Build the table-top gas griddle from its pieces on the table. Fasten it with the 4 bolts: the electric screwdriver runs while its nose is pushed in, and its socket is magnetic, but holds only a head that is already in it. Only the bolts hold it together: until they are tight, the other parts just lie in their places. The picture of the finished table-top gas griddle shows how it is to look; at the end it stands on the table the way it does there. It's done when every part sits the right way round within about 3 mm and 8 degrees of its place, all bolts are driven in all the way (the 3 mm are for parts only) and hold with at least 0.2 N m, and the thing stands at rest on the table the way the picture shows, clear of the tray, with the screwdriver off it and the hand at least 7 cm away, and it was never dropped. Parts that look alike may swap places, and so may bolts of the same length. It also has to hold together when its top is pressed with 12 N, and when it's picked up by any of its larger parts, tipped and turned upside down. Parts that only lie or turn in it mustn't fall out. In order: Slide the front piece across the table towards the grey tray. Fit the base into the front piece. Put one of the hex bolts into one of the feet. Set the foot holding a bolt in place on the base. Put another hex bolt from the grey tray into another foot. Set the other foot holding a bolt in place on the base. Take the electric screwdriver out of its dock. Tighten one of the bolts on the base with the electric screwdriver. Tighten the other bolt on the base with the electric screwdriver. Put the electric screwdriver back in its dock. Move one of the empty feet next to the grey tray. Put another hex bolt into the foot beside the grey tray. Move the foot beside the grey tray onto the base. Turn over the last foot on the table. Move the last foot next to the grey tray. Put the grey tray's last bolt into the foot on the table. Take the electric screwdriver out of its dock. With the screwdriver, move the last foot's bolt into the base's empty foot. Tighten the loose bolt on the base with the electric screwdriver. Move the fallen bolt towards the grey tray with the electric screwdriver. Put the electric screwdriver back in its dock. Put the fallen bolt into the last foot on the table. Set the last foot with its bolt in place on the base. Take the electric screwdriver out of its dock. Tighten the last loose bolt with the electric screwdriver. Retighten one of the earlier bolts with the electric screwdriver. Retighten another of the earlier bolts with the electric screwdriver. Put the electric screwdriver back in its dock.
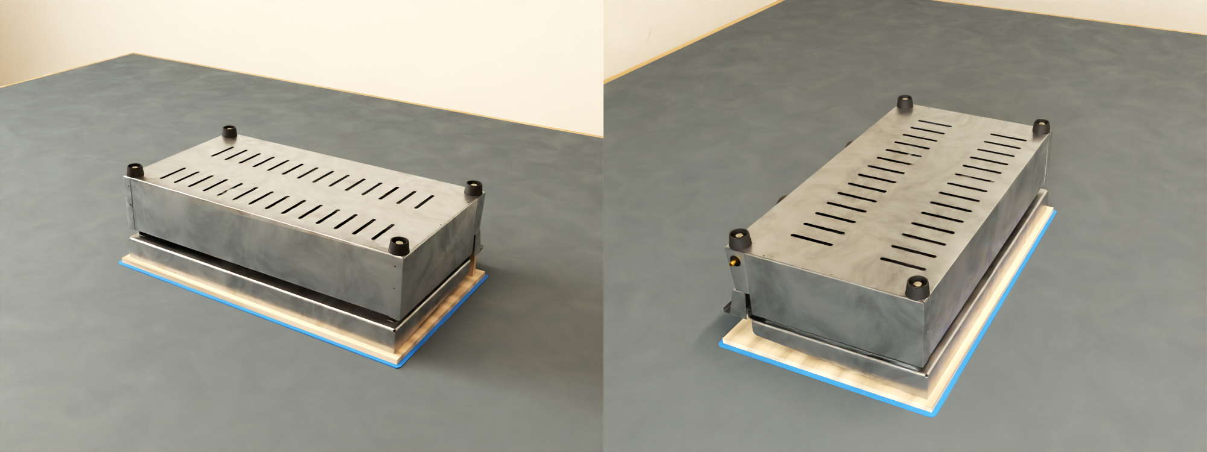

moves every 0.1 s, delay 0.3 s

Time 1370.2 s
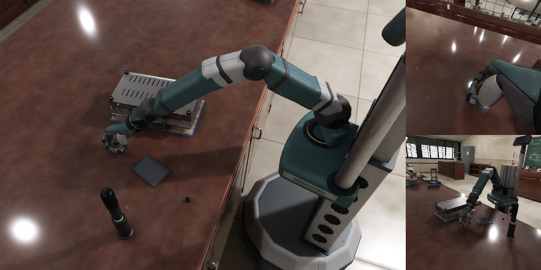C551 R421734423477588459414500550000t518539606i519552608m506544566e537646435

hold
hold
hold
hold
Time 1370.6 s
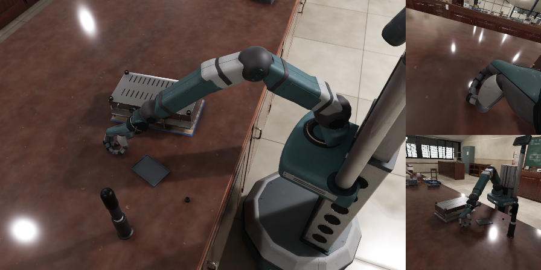C551 R421735423476588459414500551000t518539606i519552607m506544566e537646435

hold
hold
hold
hold
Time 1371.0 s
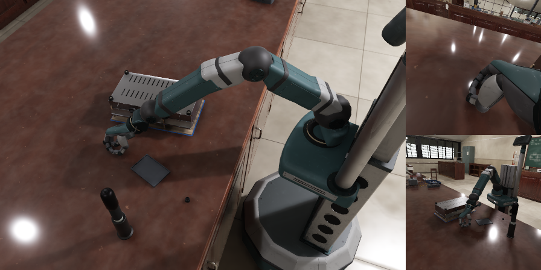C551 R421735423476588459414500551000t518539606i519551607m506544566e537646435

hold
hold
hold
hold
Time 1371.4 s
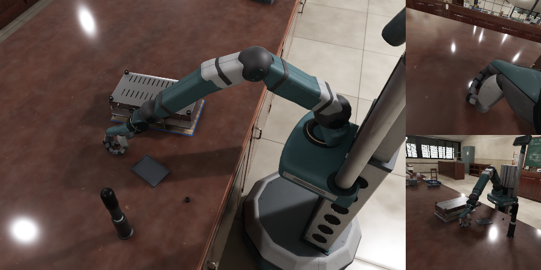C551 R421735423476588459414500551000t518539606i519551607m506544566e537646435

Rt500501499i500499499
Rt499500500i500499500
Rt500498500i500502500
Rt500495501i499505500
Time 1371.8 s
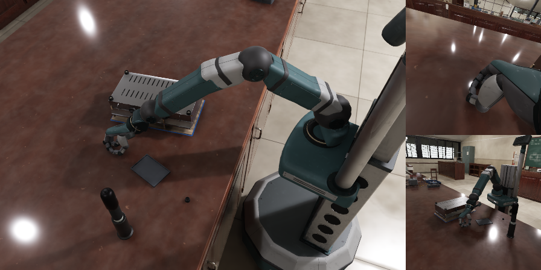C551 R421735423476588459414500551000t518539606i519552607m506544566e537646435

Rt500491502i498511500m500500502
Rt500491502i499509500m500498504
Rm500499504
Rt500496500m500499504
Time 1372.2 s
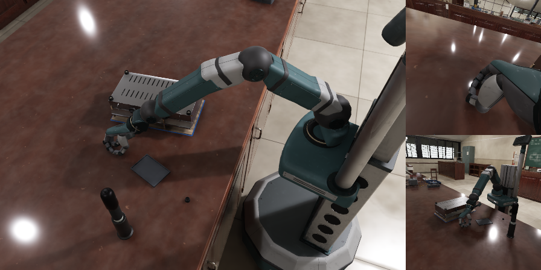C551 R421735423476588459414500551000t518535606i519555607m506544566e537646435

hold
Rt499499499m500500502
Rm500500502
Rm500501502
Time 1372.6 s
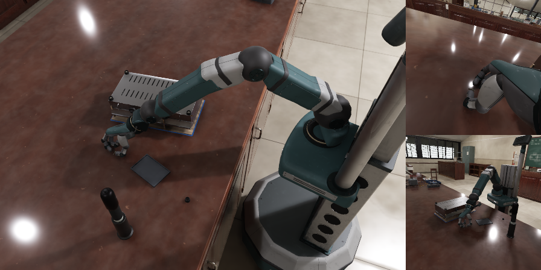C551 R421735423476588459414500551010t518528607i518563607m506543571e537646435

Rt500501500
R500500500
hold
Rt500501500
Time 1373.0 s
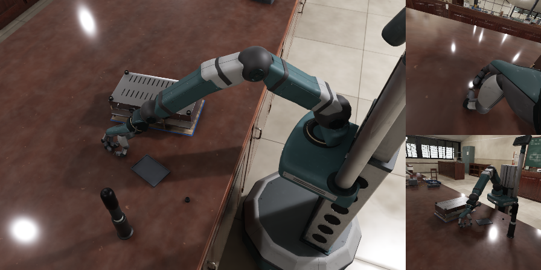C551 R421735423476588459414500551010t517528606i518563607m506543574e537646435

R500499500
R501495502
R503491504500501500500t500501500
R506488509499502500500t500502500
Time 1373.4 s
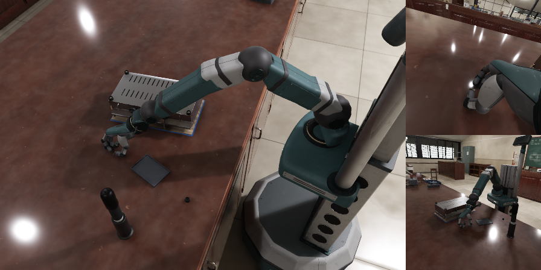C551 R421735423476588459414500551009t518529606i518563607m506544574e537646435

R508487512499503501500
R508489513499503501500
R507492510499503500500
R503496505
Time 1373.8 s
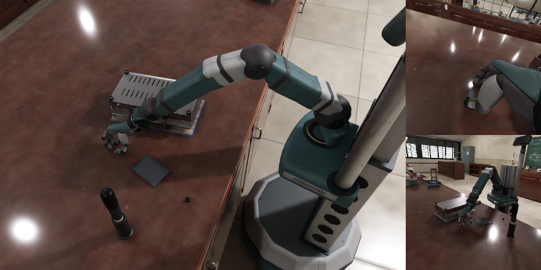C551 R423732425475588459415500552008t518531606i518563607m506544574e540643436

R501498502
hold
hold
hold
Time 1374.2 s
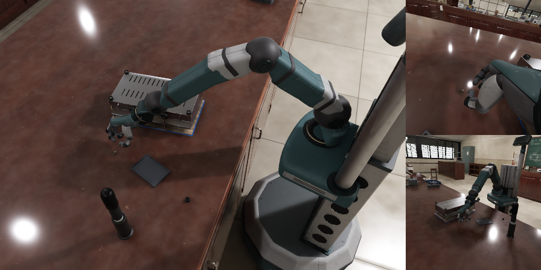C551 R425729429474587459416501555007t518531606i518563607m506544574e541641437

hold
hold
hold
hold
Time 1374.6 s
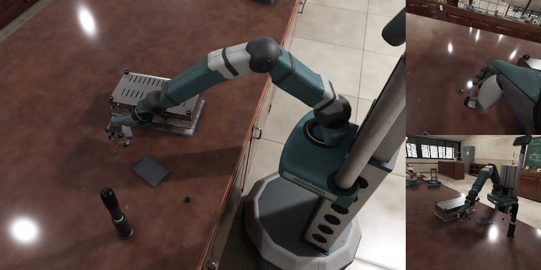C551 R425729429474587459416501555007t518531606i518563607m506544574e541640437

hold
hold
hold
hold
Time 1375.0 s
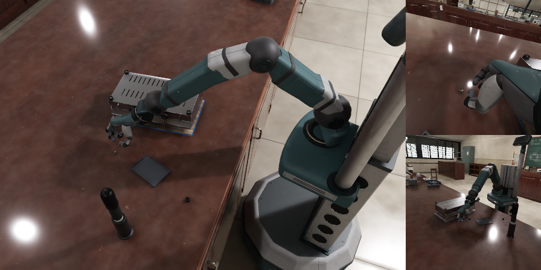C551 R425729429474587459416501555007t518531606i518563607m506544574e541640437

hold
hold
hold
hold
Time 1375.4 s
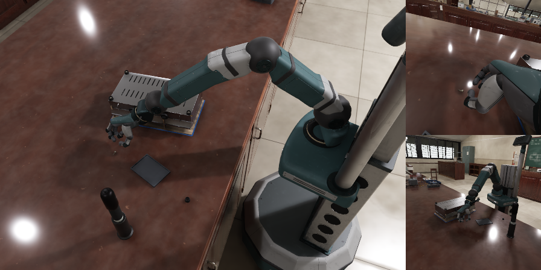C551 R425729429474587459416501555007t518531606i518563607m506544574e541640437

hold
hold
hold
hold
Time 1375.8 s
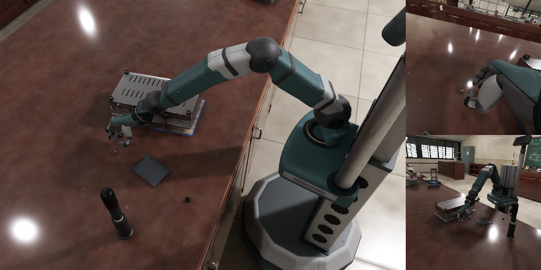C551 R425729429474587459416501555007t518531606i518563607m506544574e541640437

hold
hold
hold
hold
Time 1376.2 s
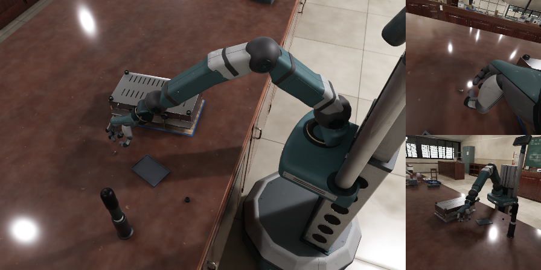C551 R425729429474587459416501555007t518531606i518563607m506544574e541640437

hold
hold
R498502497502498499500
R495506493504495498500
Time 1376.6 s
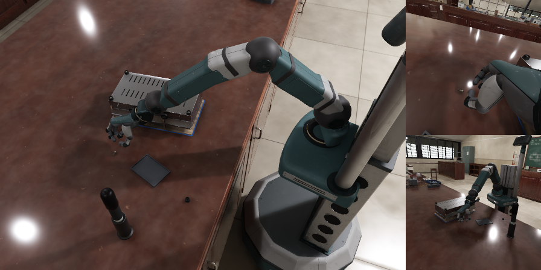C551 R425729429474587459416501555007t518531606i518563607m506544574e541640437

R493510489506492497500
R493511487507491497500
R495511490505493497500
R497510496
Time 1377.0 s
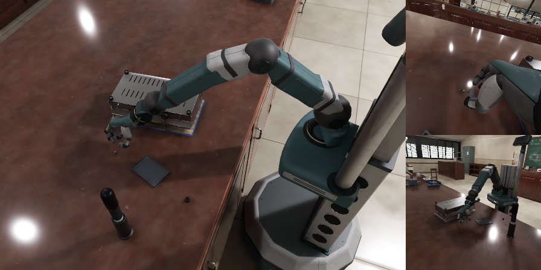C551 R424731426479590462413500549007t518531606i518563607m506544574e539643436

R499507499501499500500
hold
R500501500500500500500
hold
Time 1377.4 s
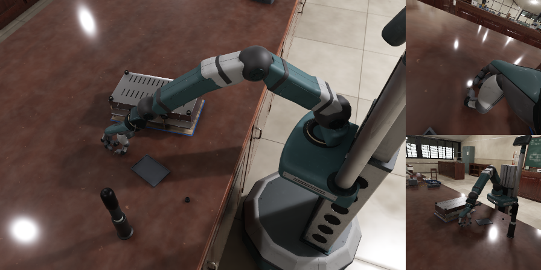C551 R422735424484592465410501544007t518531606i518563607m506544574e536647435

hold
R500500500
hold
Rt500501500
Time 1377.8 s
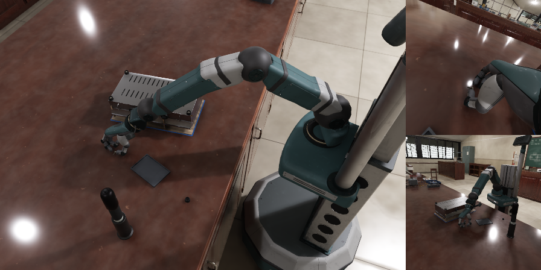C551 R422735424483592465410501543007t518531606i518563607m506544574e536647435

R500501500
hold
R500502500
hold
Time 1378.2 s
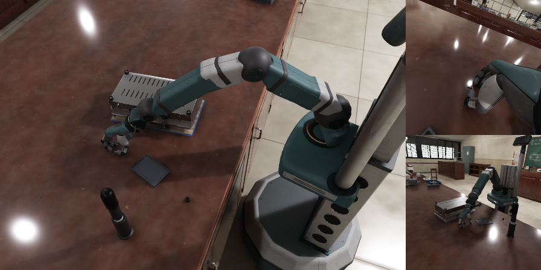C551 R422736424483592465410501543006t518532606i518563607m506544574e536647435

hold
Ri500499501
hold
hold
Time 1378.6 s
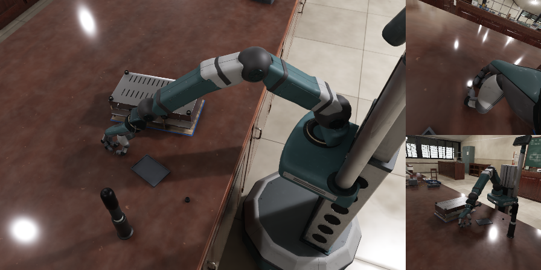C551 R422736424483592465410500543006t518532606i518563607m506544574e536647435

hold
hold
hold
Rt499499500i499500500
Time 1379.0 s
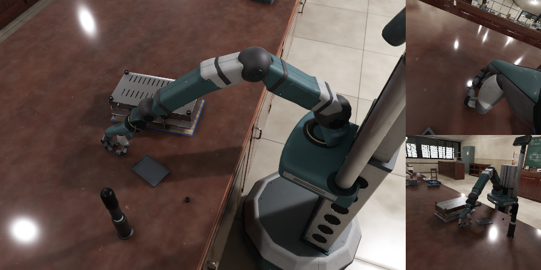C551 R422736424483592465410500543006t518532606i518562608m506544574e536647435

hold
Rt499499501
hold
Rt500499501
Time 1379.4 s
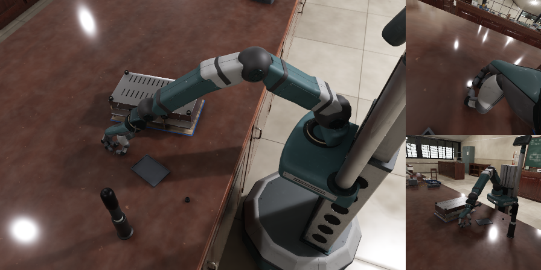C551 R422736424483592465410500543006t518532606i518562608m506544574e536647435

hold
Rt500500501i500499501
Rt500504500i501495500
R500502499
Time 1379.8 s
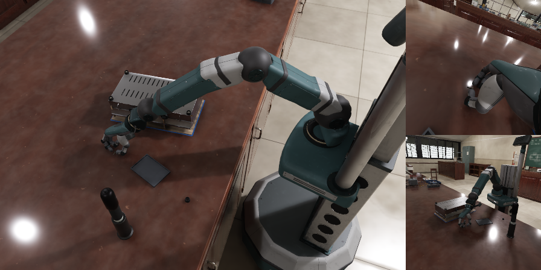C551 R422735424483592465410500543006t518532606i518562608m506544574e536647435

R500502499t500504500i501495500
R500501500i500495500
R500501500t500502500i500495500
Rt500497500i500497500
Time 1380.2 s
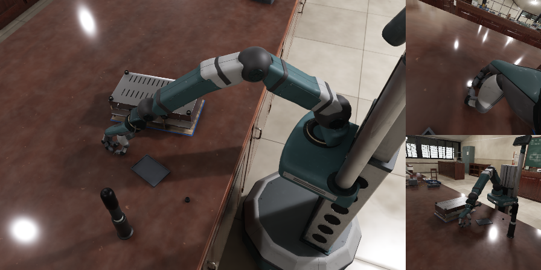C551 R422736424483592465410500543001t518535606i519558608m506544574e536647435

Rt500499499i500500499m500500499
Rm500500498
Rt500502499i500499499m500500497
Rt500501500
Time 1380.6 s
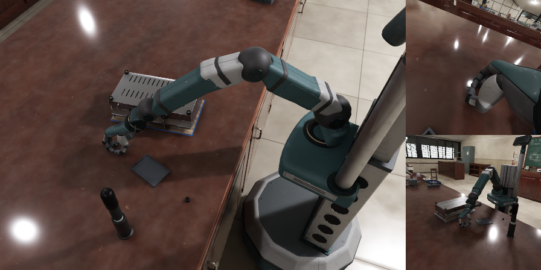C551 R422735424483592465410500543000t518535606i519554608m506544574e536647435

Rm500500498
hold
hold
hold
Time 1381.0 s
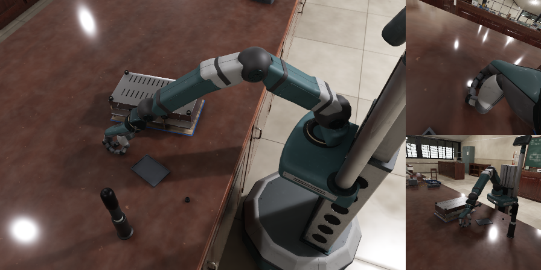C551 R422736424483592465410501543000t518536606i519554607m507544571e536647435

hold
hold
hold
hold
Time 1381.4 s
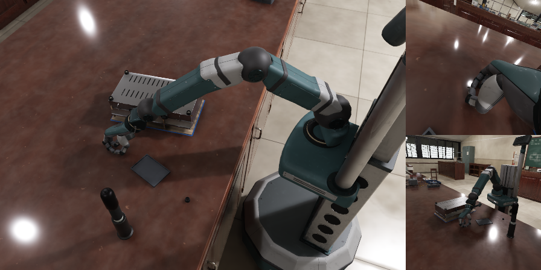C551 R422736424483592465410501543000t518536606i519554607m507544570e536647435

hold
hold
hold
hold
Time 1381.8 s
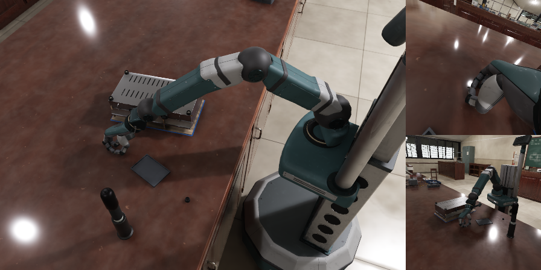C551 R422736424483592465410501543000t518536606i519554607m507544570e536647435

R500500500i500499500
R500499500
R500497500
R500496500
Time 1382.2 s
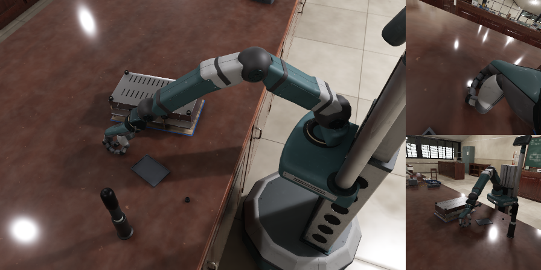C551 R422736424483592465410501543000t518536606i519554607m507544570e536647435

R500494500t500501500
R500493500
R500492500i500499500
R500493500
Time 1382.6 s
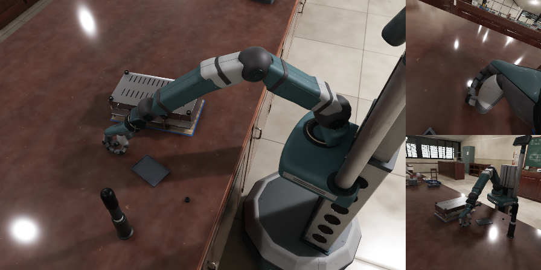C551 R422735424484592465410501543000t518536606i519553607m507544570e537646435

R500495500
hold
hold
hold
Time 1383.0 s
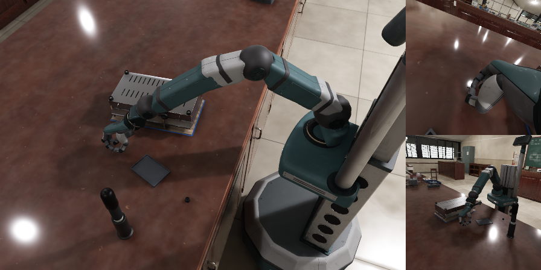C551 R422732424483592465410501543000t518536606i519553608m507544570e538645435

hold
hold
hold
hold
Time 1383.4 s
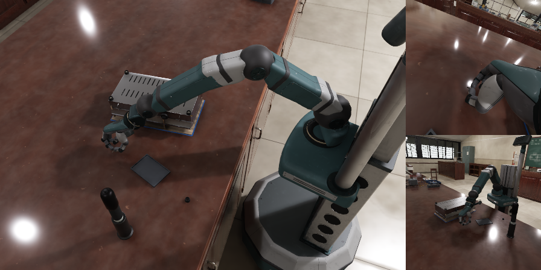C551 R422731424483592465410501543000t518536606i519553608m507544570e538645435

hold
hold
hold
hold
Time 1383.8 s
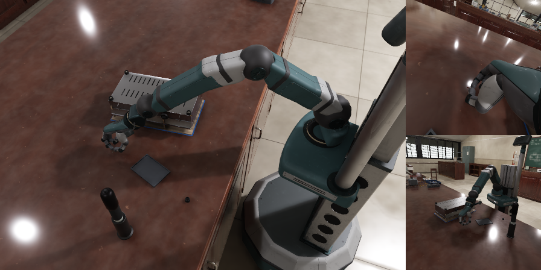C551 R422732424483592465410501543000t518536606i519553608m507544570e538645435

hold
hold
hold
hold
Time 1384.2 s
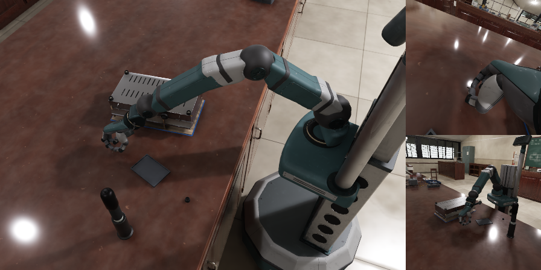C551 R422732424483592465410501543000t518536606i519553608m507544570e538645435

hold
R501499500
R504495497502497501500
R508492494505494502500
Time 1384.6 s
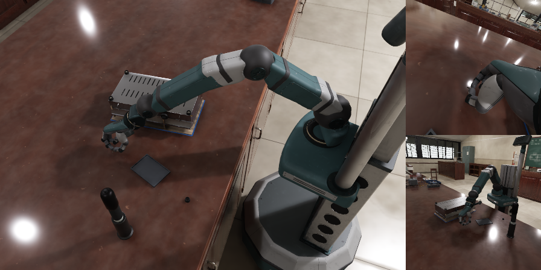C551 R422732424483592465410501543000t518536606i519553608m507544570e538645435

R513492489508490502500
R518495486510487503500
R521497484511485504500
R522498484512485504500
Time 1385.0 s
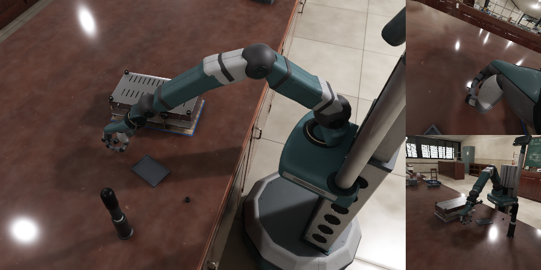C551 R425729422484594469407496536000t518536606i519553608m507544570e540642434

R521498483512484504500
R521498482512485504500
R522498481511485505500
R522498480511485505500
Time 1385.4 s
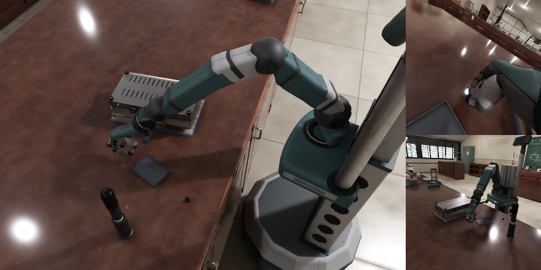C551 R434728416484597482402486513000t518536606i519553608m507544570e546636432

R521498481512485505500
R520498482512485505500i501498499
R521498483512485505500
R522498483512485505500i500498499
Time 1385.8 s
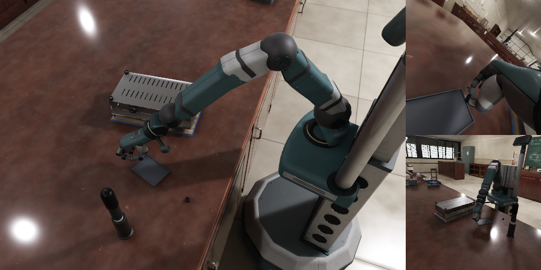C551 R442727410480598492403479492000t518536606i519553608m507544570e552631429

R522498483512486505500
R523499483511486505500
R522498484512486506500
R522499484512485506500
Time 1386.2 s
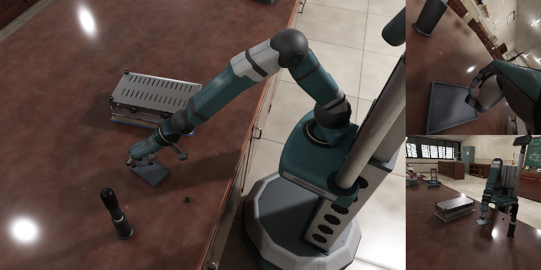C551 R451727403471596506410475465000t518535606i519553608m507544570e558627427

R521499483512486507500
R521499483511486507500
R521499483512486507500
R522499483512486507500
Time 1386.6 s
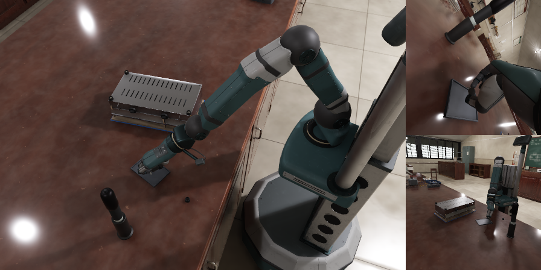C551 R459726397462591514420475445000t518535606i519553608m507544570e563624426

R522499483512486507500
R522499484511486507500
R522499485511487508500
R522499485511487508500
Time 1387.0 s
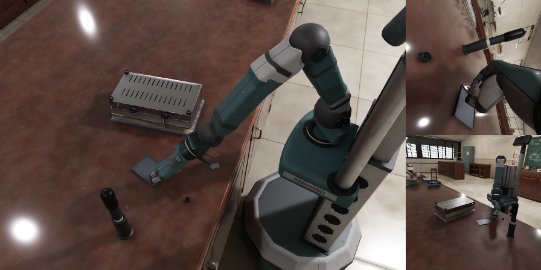C551 R467725391449584520436478427000t518535606i519553608m507544570e568621424

R522499485512486508500
R522499485512486509500t500502499
R521500485511487509500
R521501485510487509500
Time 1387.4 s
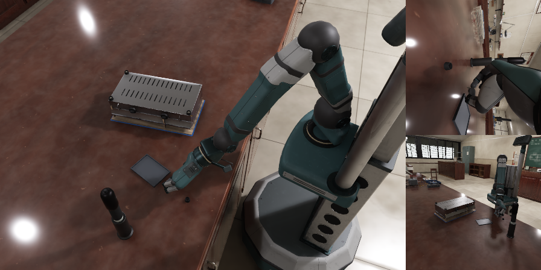C551 R475724385436573522453485413000t518535606i519553608m507544570e573620423

R518505487509489508500
R514508490507491506500
R508512494504495503500
R504513497
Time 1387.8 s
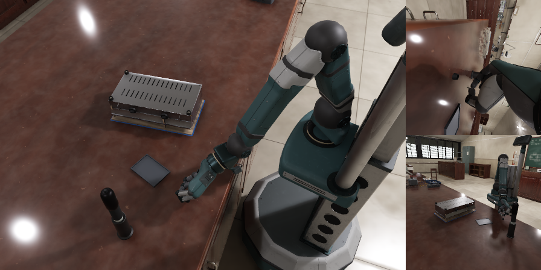C551 R484724378422559519474496404000t518536606i519553608m507544570e575619421

R501509499
hold
hold
hold
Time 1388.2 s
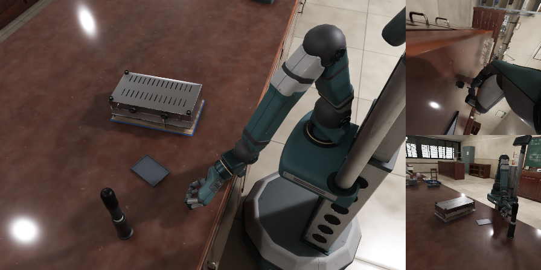C551 R486728377419556518478499402000t518536606i519553608m507544570e573621419

hold
hold
hold
hold
